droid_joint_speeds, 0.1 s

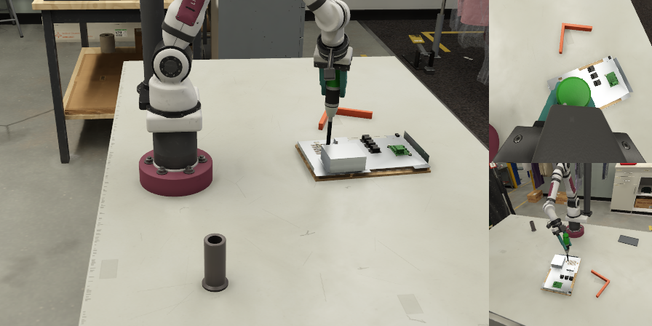R joints 5 17 118 30 50 -117, 381 84 937, 19 46 -87, 92 -38 0, 33. Camera 1 -1324 1496, 11 88 -47, 99 -11 2

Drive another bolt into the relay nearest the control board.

[0.01, 0.09, -0.11, -0.12, 0.16, -0.24, 0.70]
